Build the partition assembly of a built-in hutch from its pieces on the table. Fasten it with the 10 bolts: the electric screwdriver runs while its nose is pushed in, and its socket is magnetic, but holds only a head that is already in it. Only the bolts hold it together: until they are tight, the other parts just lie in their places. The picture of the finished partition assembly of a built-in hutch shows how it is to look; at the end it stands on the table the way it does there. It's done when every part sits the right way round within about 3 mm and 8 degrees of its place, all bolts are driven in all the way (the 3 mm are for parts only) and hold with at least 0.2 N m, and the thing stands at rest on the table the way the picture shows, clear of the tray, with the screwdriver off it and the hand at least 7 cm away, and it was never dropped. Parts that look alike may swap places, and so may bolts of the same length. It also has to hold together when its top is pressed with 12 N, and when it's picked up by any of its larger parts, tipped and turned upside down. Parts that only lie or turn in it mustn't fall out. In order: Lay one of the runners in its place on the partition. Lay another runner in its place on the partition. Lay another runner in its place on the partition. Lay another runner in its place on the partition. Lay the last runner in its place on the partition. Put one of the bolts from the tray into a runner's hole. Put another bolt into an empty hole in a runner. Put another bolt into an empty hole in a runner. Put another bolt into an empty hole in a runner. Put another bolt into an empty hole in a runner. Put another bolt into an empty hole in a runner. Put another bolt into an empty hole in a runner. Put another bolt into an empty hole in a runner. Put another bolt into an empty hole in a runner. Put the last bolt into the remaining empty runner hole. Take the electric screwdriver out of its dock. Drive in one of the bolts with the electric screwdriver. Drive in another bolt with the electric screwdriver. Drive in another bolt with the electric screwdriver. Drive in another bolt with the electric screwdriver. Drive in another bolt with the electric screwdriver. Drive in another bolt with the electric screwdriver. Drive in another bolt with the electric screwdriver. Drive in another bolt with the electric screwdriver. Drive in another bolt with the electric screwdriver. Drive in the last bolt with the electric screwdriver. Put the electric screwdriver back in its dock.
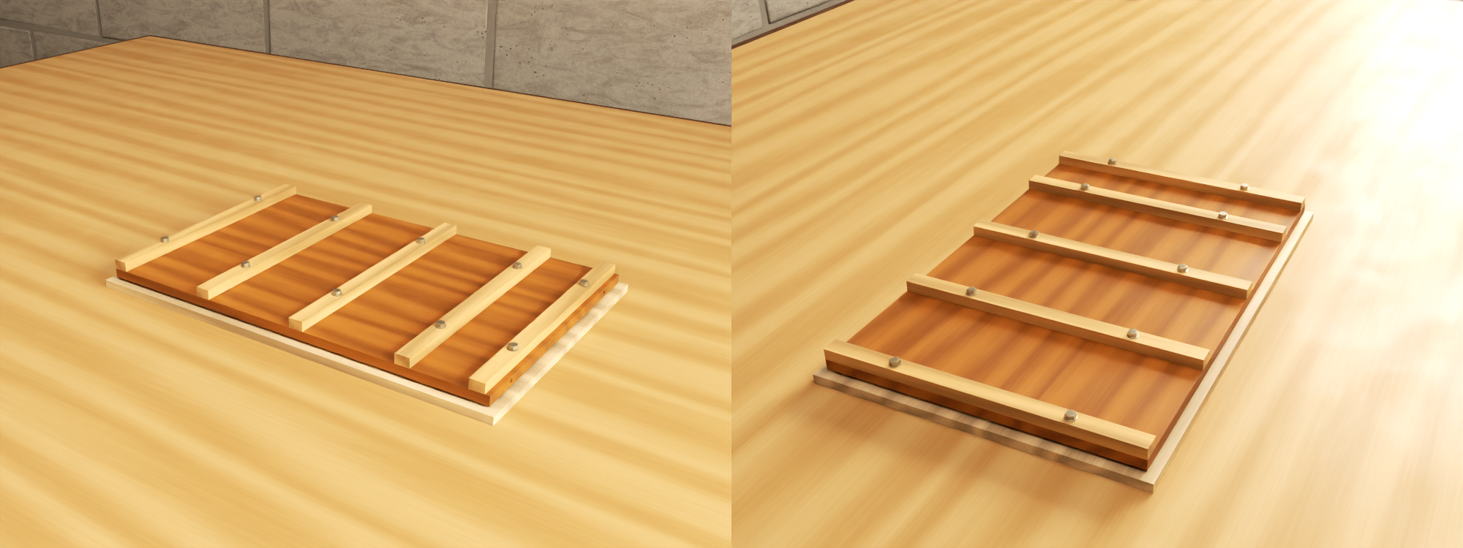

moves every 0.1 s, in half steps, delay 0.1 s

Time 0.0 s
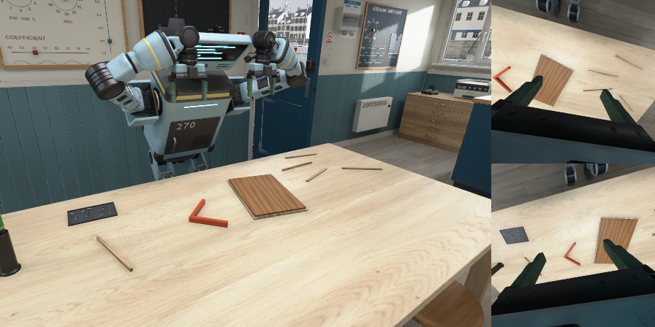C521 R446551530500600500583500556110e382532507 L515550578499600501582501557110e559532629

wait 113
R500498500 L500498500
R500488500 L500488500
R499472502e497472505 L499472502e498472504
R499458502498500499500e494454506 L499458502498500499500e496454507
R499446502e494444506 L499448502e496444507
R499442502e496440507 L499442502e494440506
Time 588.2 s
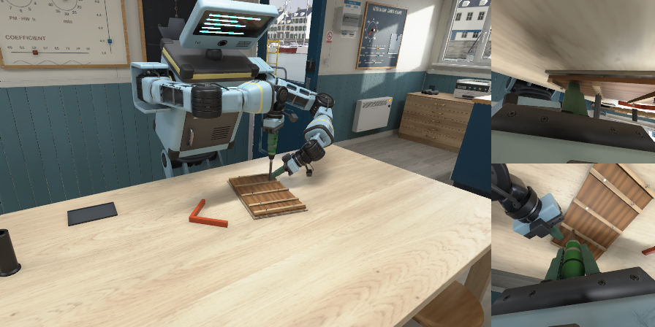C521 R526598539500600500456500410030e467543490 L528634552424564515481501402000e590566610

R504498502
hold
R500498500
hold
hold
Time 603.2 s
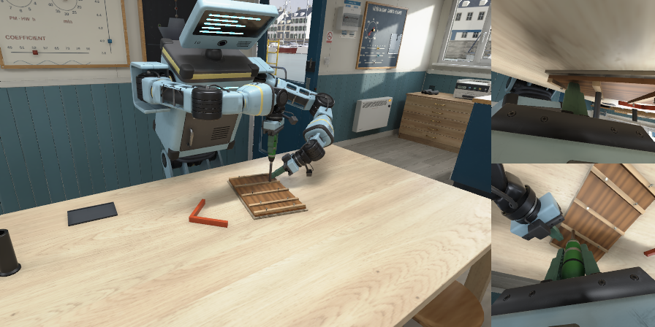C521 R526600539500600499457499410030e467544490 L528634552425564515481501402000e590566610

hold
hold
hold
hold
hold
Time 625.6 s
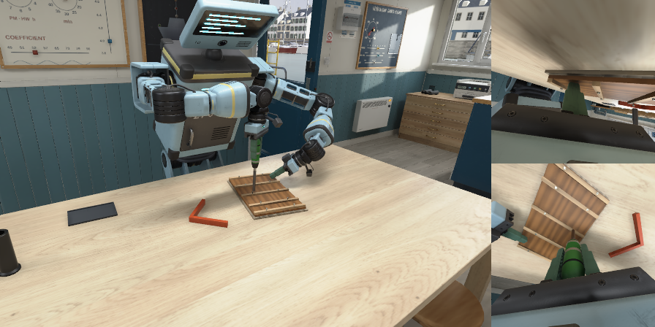C521 R508596511500600499456499410030e442543472 L528634552424564515481501402000e590566610

R496504503
R497506501
hold
R500502500
R500502500
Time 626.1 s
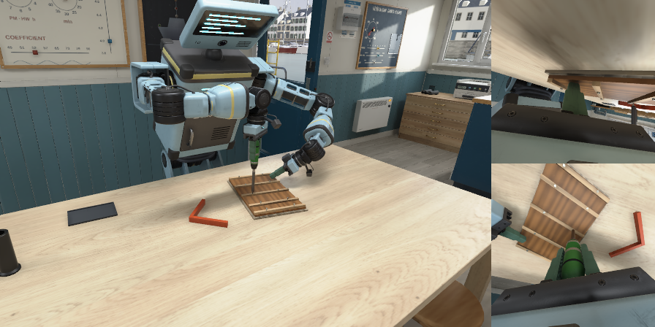C521 R507597511500600499456499410030e441543472 L528634552424564515481501402000e590566610

hold
R498502499
R499502497
R500502496
R502500496
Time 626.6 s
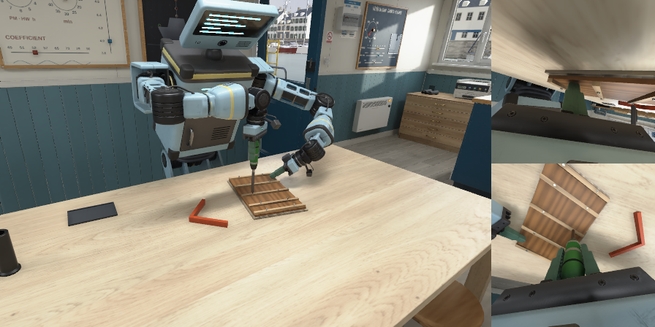C521 R507597511500600499457499410030e441543472 L528634552424564515481501402000e590566610

R504498497
R505498498
R504498500
R504498502
R503498504
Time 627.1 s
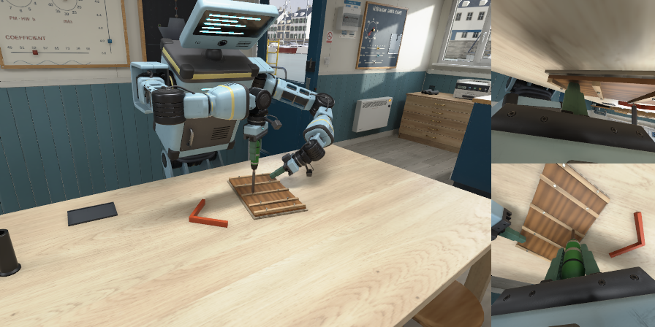C521 R508597511499600500456500410030e441544472 L528634552424564515481501402000e590566610

R500500504
R498500504
R497500501
R496498498
R497498496
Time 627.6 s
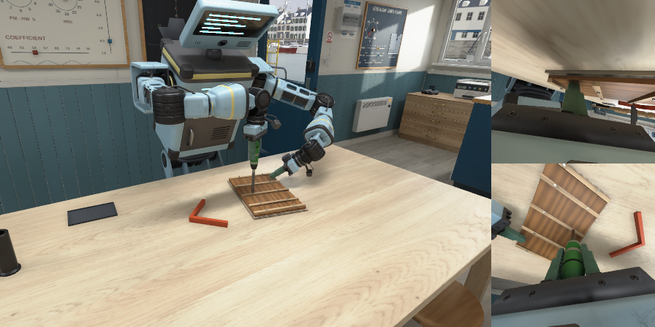C521 R507597511500600499457499410030e441543472 L528634552424564515481501402000e590566610

hold
R502500496
hold
R503500499
R502500501499500502500
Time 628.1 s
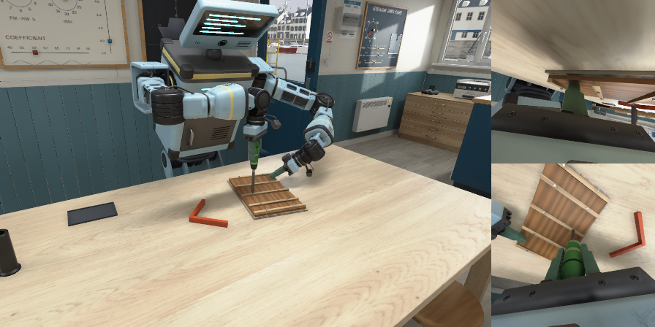C521 R507597511500600500456500410030e441544472 L528634552424564515481501402000e590566610

hold
hold
hold
hold
hold
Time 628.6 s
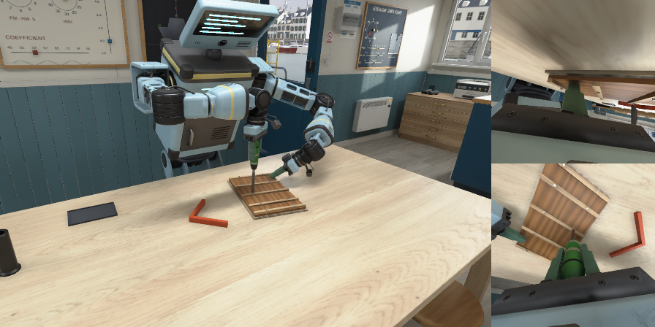C521 R507598511500600500456499410030e441544472 L528634552424564515481501402000e590566610

hold
hold
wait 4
R500502500
R502504501
R502506501
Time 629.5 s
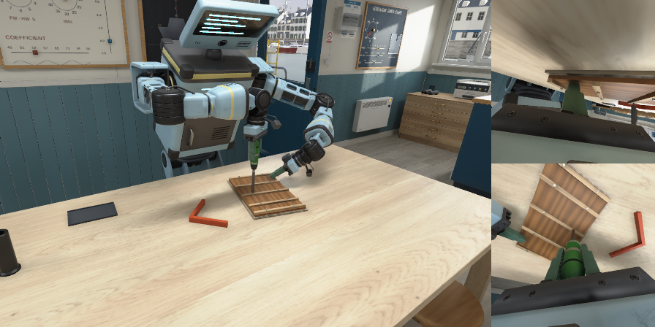C521 R507598511500600500456499410030e441544472 L528634552424564515481501402000e590566610

R500508500
R500510500
R500510500
R500512500
R500512500
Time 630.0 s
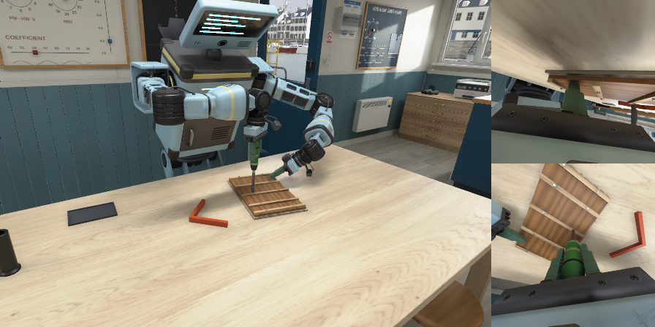C521 R507598511500600499456499410030e441544472 L528634552424564515481501402000e590565610

hold
hold
hold
R501510498
hold
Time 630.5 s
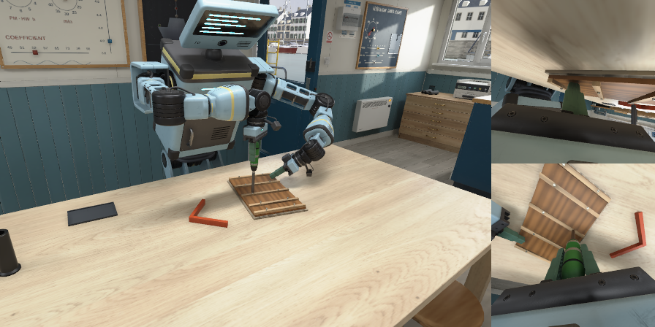C521 R507599511500600499456499410030e441544472 L528634552424564515481501402000e590566610

hold
R500510500
hold
hold
hold
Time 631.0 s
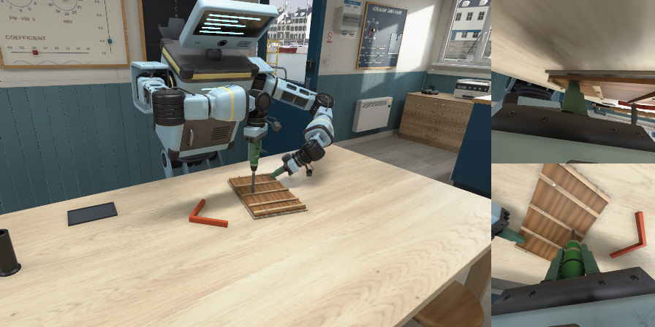C521 R507599511500600499456499410030e441545472 L528634552424564515481501402000e590566610

hold
hold
hold
R500510500
hold
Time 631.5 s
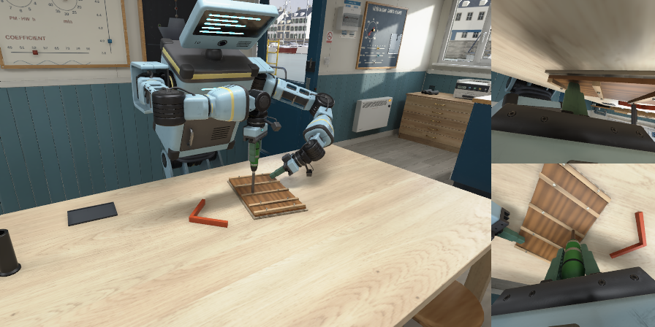C521 R507599511500600499456499410030e441545472 L528634552424564515481501402000e590566610

R501510498
hold
R500510500
hold
hold
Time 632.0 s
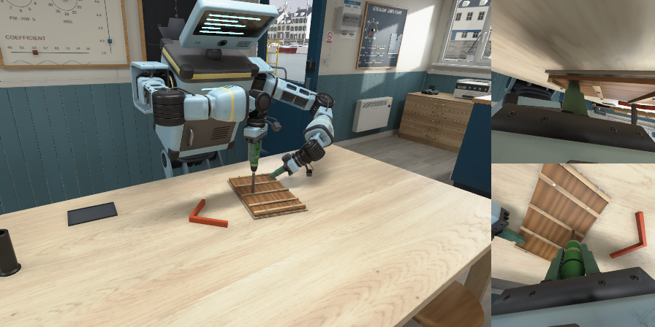C521 R507599511499600500456499410030e441545472 L528634552424564515481501402000e590566610

hold
R500510500
hold
hold
hold
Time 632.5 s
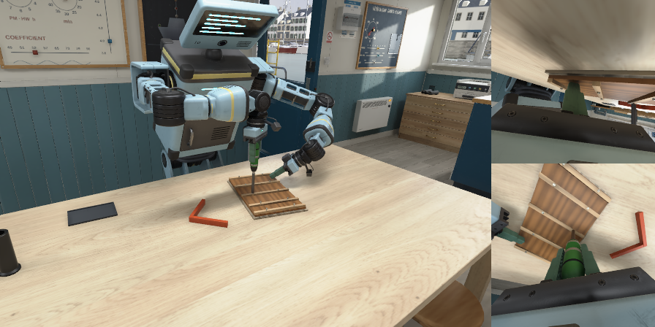C521 R507600511500600499456499410030e441545472 L528634552424564515481501402000e590566610

hold
hold
R500510500
hold
hold
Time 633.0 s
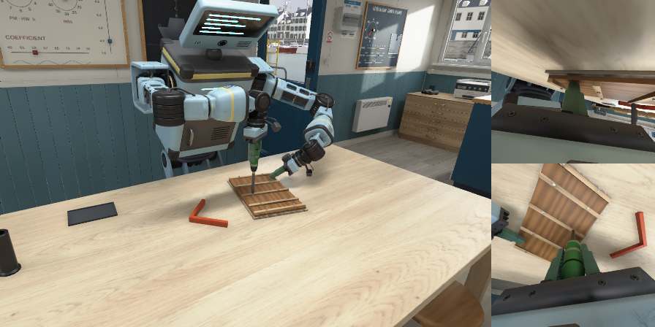C521 R507600511500600499456499410030e441545472 L528634552424564515481501402000e590566610

hold
R501510498
hold
hold
R498510499
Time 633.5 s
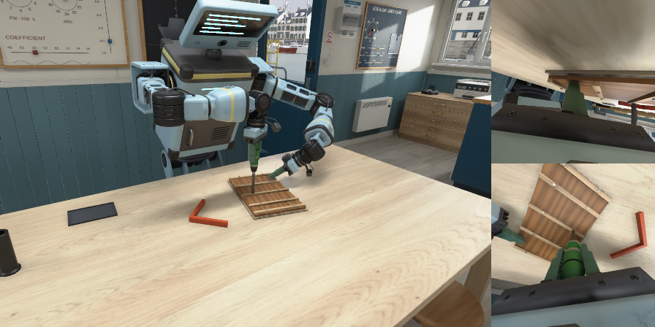C521 R507600511499600499456499410030e441545472 L528634552425564515481501402000e590566610

hold
R500510500
R501510498
hold
R501510498
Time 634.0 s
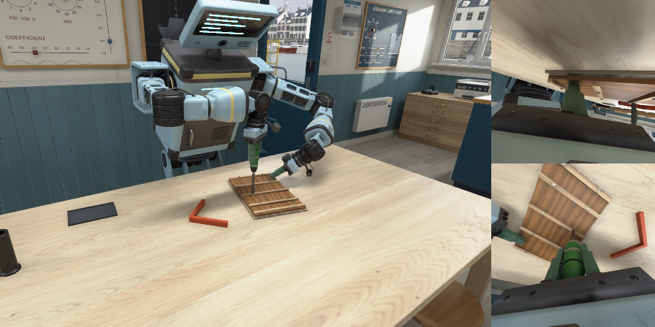C521 R507600511500600499456499410030e441545472 L528634552425564515481501402000e590566610

hold
R500510500
hold
hold
hold
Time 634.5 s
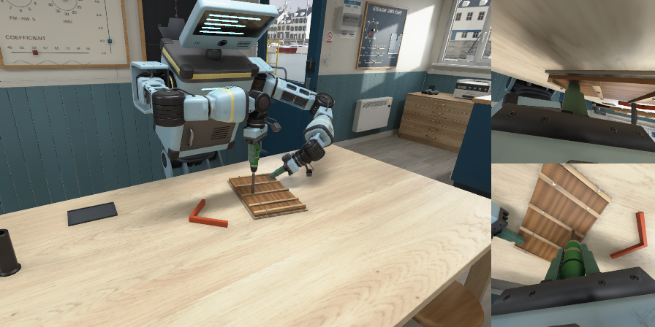C521 R507600511500600499457499410030e441545472 L528634552425564515481501402000e590566610

hold
hold
hold
hold
hold
hold
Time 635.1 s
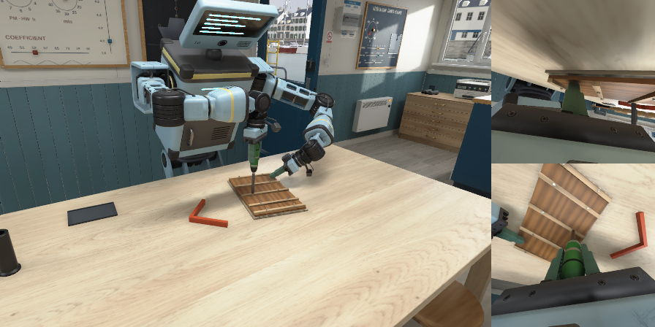C521 R507600511500600499456499410030e441545472 L528634552425564515481501402000e590566610

hold
hold
hold
hold
hold
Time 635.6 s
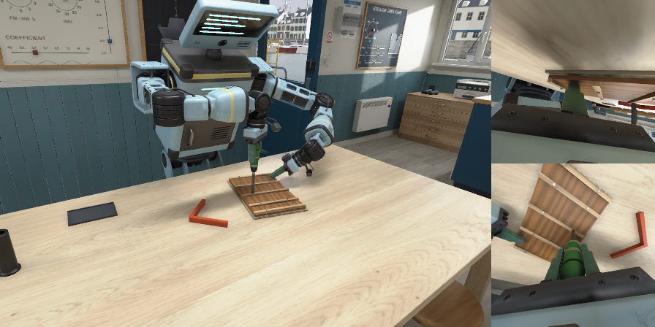C521 R507600511500600499456499410030e441545472 L528634552425564515481501402000e590566610

hold
hold
hold
hold
R501506498
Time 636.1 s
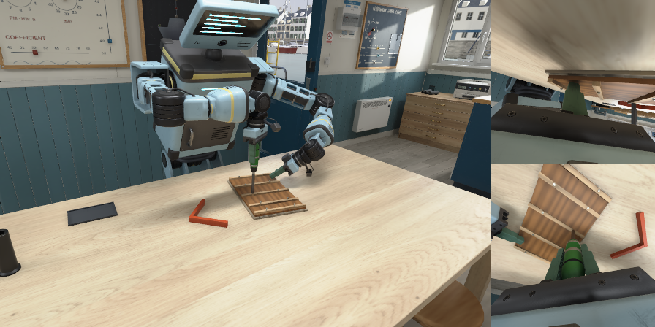C521 R507600511500600499456499410030e441545472 L528634552425564515481501402000e590566610

R501500498
R501488498
R501478498e499480497
R502470496
R505472491
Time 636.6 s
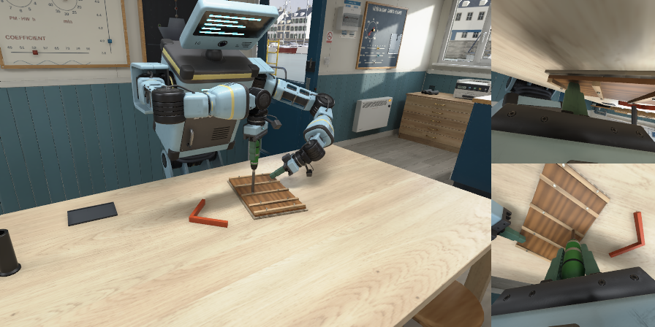C521 R507597511499600499456499410030e441543472 L528634552424564515481501402000e590566611

R514482469
R522494446
R526502430
R527506428
R521508441
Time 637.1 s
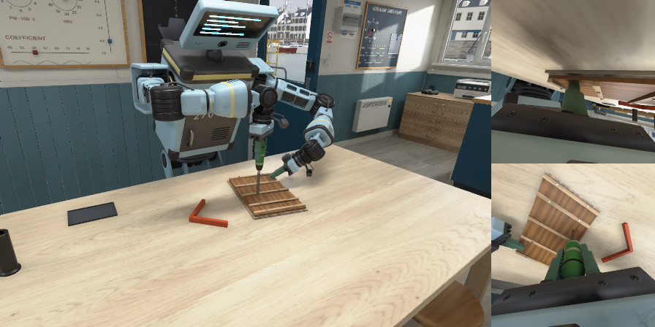C521 R512594499499600500456499410030e441541471 L528634552424564515481501402000e591566611

R513508459
R506508480
R503506495
hold
hold
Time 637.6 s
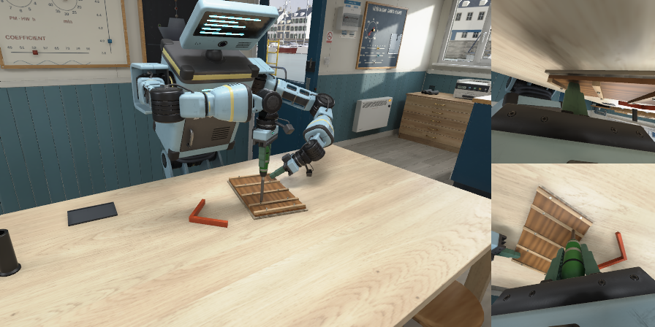C521 R515596491499600500457499410030e441542471 L528634552424564515481501402000e591566611

hold
hold
hold
hold
hold
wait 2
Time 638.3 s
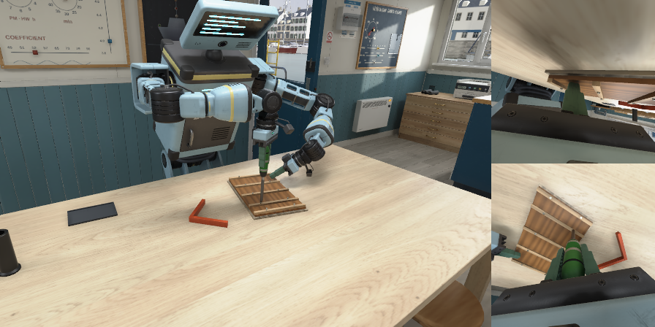C521 R515596491499600500456499410030e441542471 L528634552424564515481501402000e591566611

hold
hold
hold
hold
hold
hold
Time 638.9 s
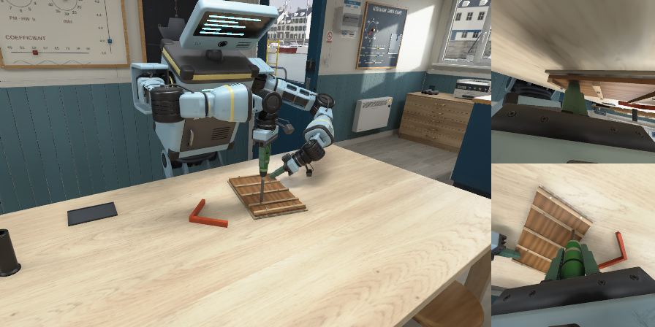C521 R515596491499600500456499410030e441542471 L528634552424564515481501402000e591566611

hold
hold
hold
hold
hold
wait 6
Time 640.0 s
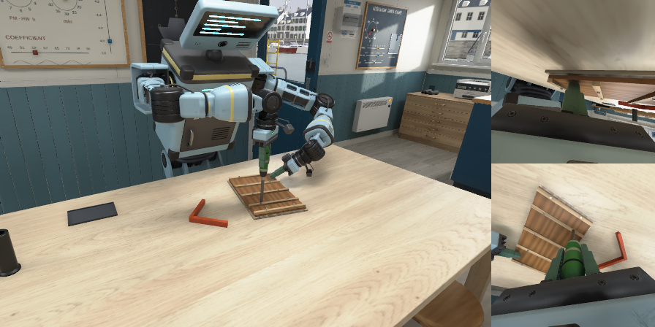C521 R515596491499600500456499410030e441542471 L528634552424564515481501402000e591566611

hold
hold
hold
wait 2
R500502500
R497504501
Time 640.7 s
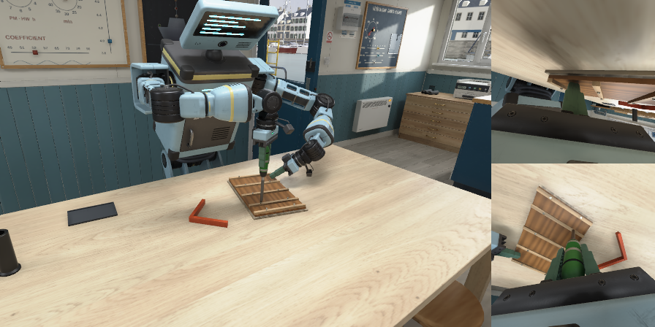C521 R515596491499600500456499410030e441542471 L528634552424564515481501402000e591566611

R497504501
R500502500
R500502500
R500504500
hold
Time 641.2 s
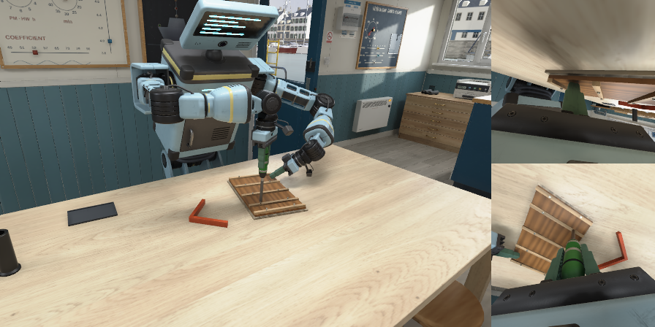C521 R514597492499600500456499410030e440543471 L528634552424564515481501402000e591566611

hold
R503500499
R505500498
R504500500
R504498502
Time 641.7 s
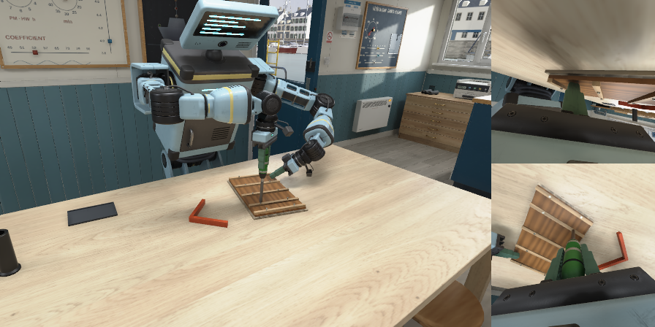C521 R514597491499600500456500410030e440543471 L528634552424564515481501402000e591566611

R503498504
R500498504499500497500
R499500502
R496500498
hold
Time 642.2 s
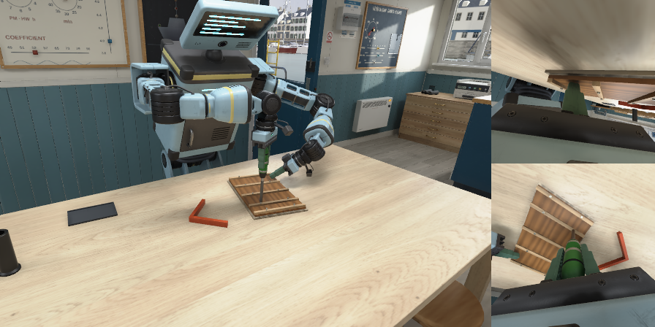C521 R514598492500600499456499410030e440543471 L528634552424564515481501402000e591566611

R497498496
R500498496
R505500496
R505500498
R506500501
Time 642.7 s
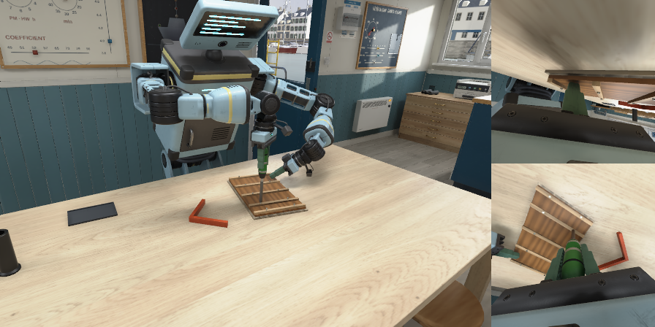C521 R514598491500600500456500410030e440543471 L528634552424564515481501402000e591566611

hold
R501498503
hold
hold
R501500498
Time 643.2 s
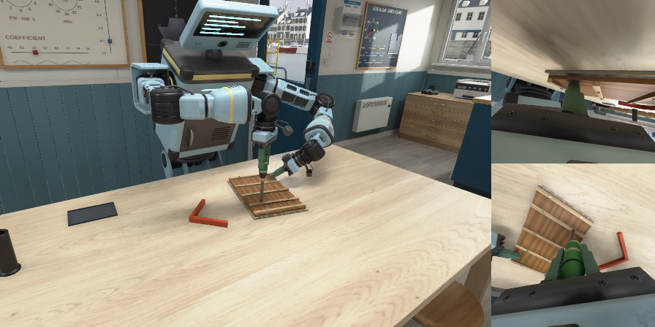C521 R514598492500600499456499410030e440543471 L528634552424564515481501402000e591566611

hold
R501500498
hold
hold
hold
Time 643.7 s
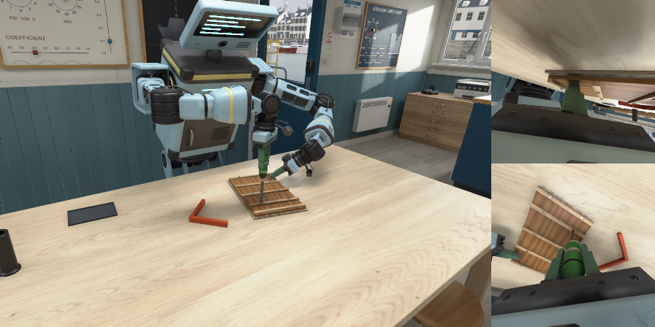C521 R514598492500600499456499410030e440543471 L528634552424564515481501402000e591566611

hold
hold
hold
hold
hold
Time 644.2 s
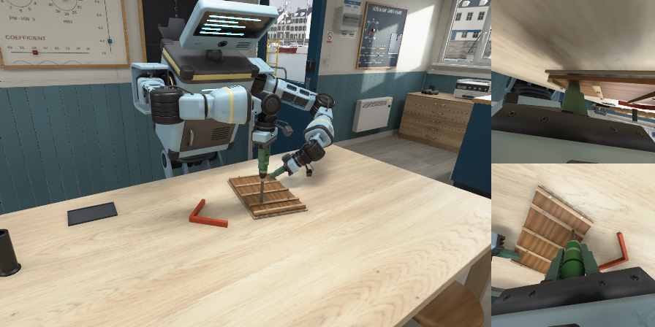C521 R514598492500600499456499410030e440543471 L528634552424564515481501402000e591566611

hold
hold
hold
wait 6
R500502500
R500504500
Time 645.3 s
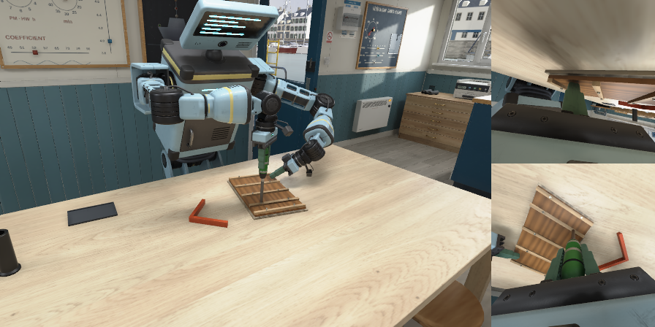C521 R514598492500600499456499410030e440543471 L528634552424564515481501402000e591566611

R500506500
R500510500
R500512500
R500512500
R500512500
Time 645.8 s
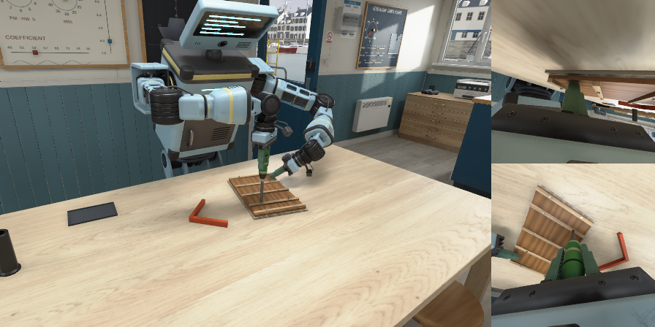C521 R514598492500600499456499410030e440544471 L528634552424564515481501402000e591566611

R501514498
hold
hold
R503510499500500500500
hold
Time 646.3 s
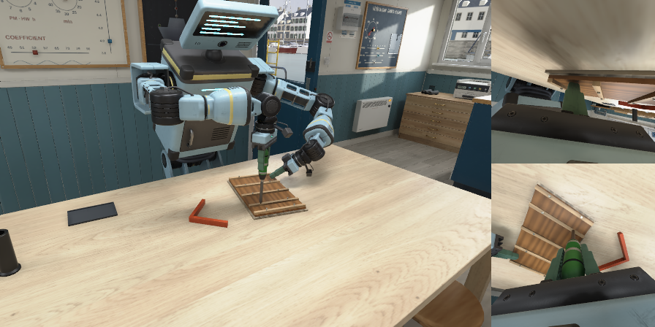C521 R514599492499600500456499410030e440544471 L528634552424564515481501402000e591566611

hold
hold
hold
hold
R501512498
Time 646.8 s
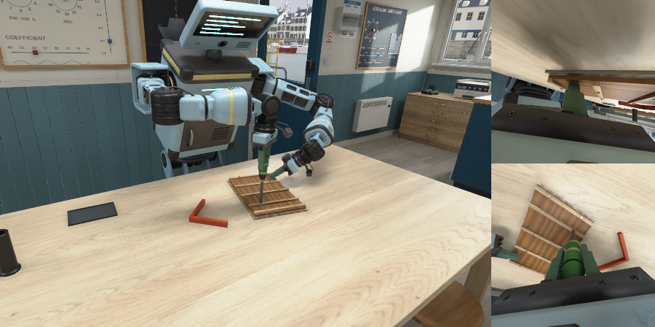C521 R514599492499600500456499410030e441544471 L528634552424564515481501402000e591566611

hold
hold
hold
R500510500
hold
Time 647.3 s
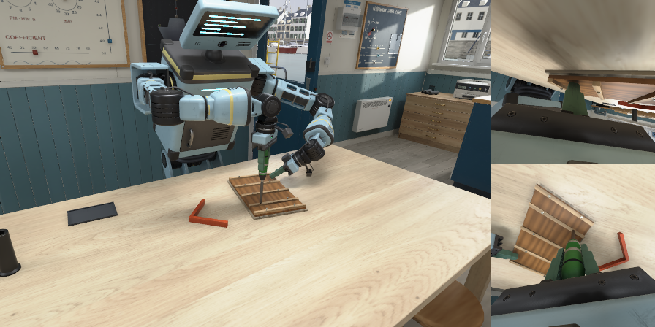C521 R514599492499600500457499410030e440544471 L528634552424564515481501402000e591566611

hold
hold
hold
hold
hold
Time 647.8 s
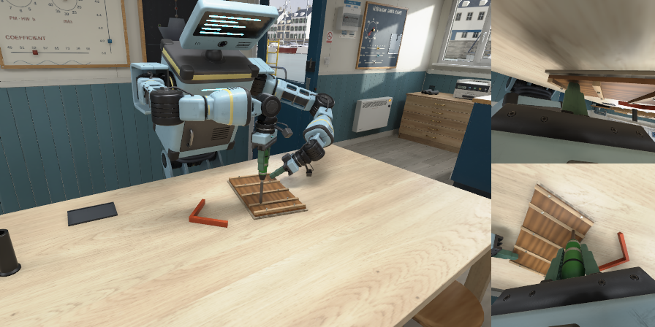C521 R514599492499600499456499410030e440544471 L528634552424564515481501402000e591566611

R503512499
hold
hold
R500510500
hold
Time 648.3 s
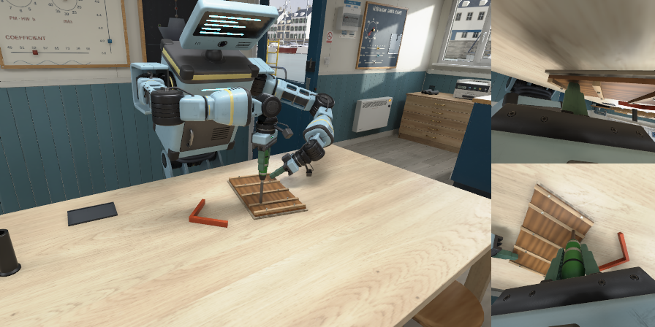C521 R514599492499600499456499410030e441544471 L528634552425564515481501402000e591566611

hold
hold
R502512501
hold
hold
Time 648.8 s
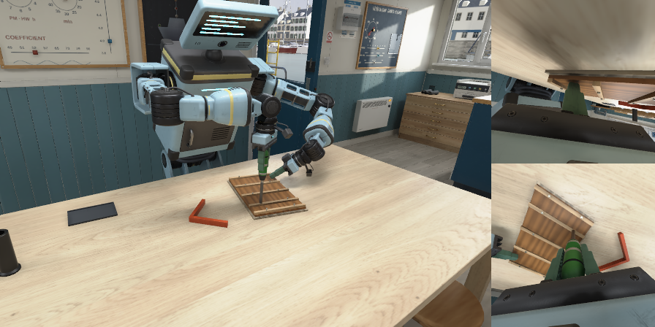C521 R514600492499600499456499410030e440544471 L528634552425564515481501402000e591566611

R501510498
hold
R501512498
hold
hold
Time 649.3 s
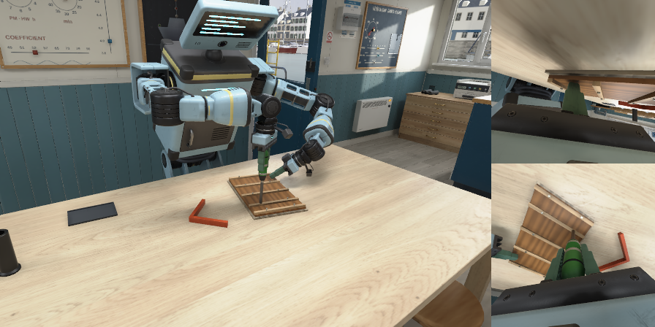C521 R514600492499600499457499410030e440544471 L528634552425564515481501402000e591566611

hold
hold
hold
hold
hold
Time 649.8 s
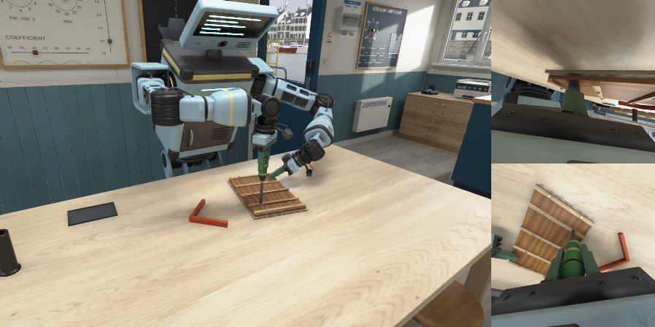C521 R514600492499600500457499410030e440545471 L528634552425564515481501402000e591566611

R500512500
hold
hold
hold
hold
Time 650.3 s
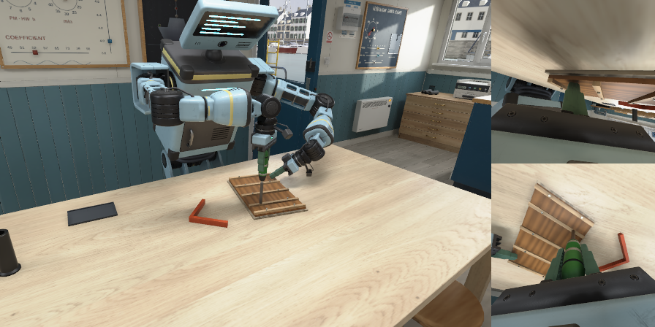C521 R514600492499600499457499410030e440545471 L528634552425564515481501402000e591566611

hold
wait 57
R501508498
R501506498
R501498498
R501486498
